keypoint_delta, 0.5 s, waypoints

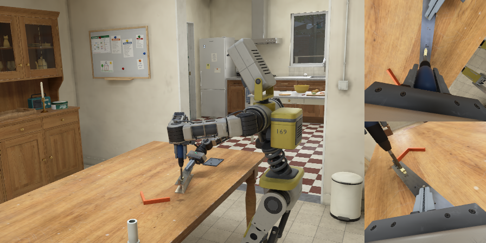R 5 658 1928, -60 53 -60, -70 0 71, 2. L -28 539 1785, 0 100 1, 94 1 -34, 36. Base. Camera 1481, -1 19 98, 100 4 0

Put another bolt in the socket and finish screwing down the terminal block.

R500493500497501503504501496 L510448505501499519519500512 B500500500
